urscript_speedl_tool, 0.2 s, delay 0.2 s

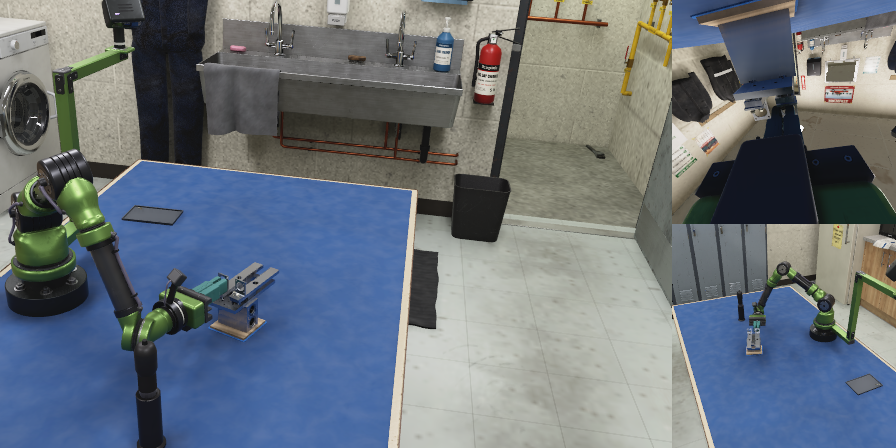R -197 716 1198, 53 0 85, -85 2 53, 6. Camera 832, 3 42 91, 100 -6 0

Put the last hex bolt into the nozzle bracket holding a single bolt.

speedl(in_tool([-0.107, 0.019, -0.009, -0.13, 0.02, -0.06]), a=5)
rq_move(198)
